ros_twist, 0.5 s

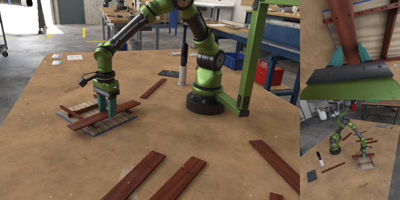R 427 53 45, 0 0 -100, 56 -83 0, 47. Camera 472 911 459, -22 -89 -40, -97 23 2

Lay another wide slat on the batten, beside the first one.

twist: {linear: {x: -0.001, y: 0.003, z: 0.010}, angular: {x: 0.01, y: 0.01, z: 0.00}}
gripper: {position: 0.062}
